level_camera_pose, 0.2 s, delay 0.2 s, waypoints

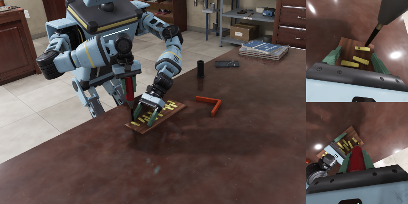R -147 541 1105, -1 100 0, -92 -1 -39, 33. L -110 704 1116, -54 63 -56, -72 0 69, 89. Base. Camera 731, -4 48 88, 100 8 0
R463635526499600500408499461033 L473676529446563444428500569089 B500500500

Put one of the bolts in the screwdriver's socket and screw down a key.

R460636527499600500408499461000 L473677529446564445428499569089
